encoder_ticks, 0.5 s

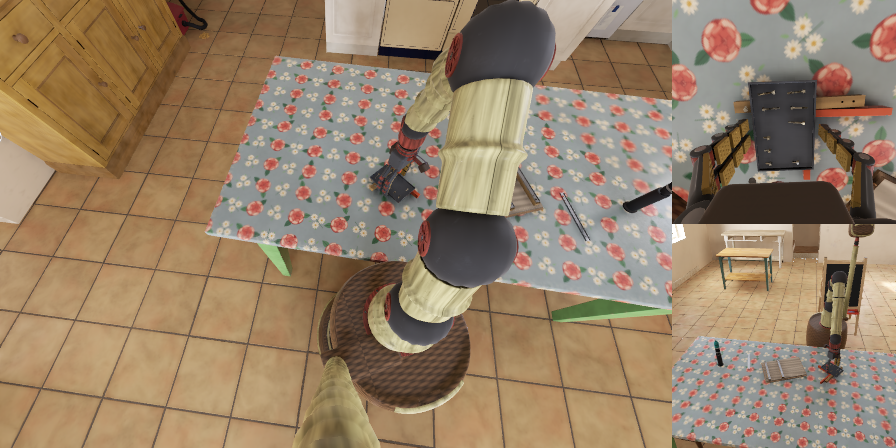R joints 25 17 32 103 4 31 -53, 477 -202 797, -1 4 -100, 41 -91 -4, 107. Torso joints 155. Base. Camera 33 170 1623, 38 -13 -91, -31 -95 0
2337,2238,2407,3216,2091,2401,1445,107,155,0,0,2048

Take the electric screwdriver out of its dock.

2338,2217,2395,3223,2088,2427,1447,107,155,0,0,2048
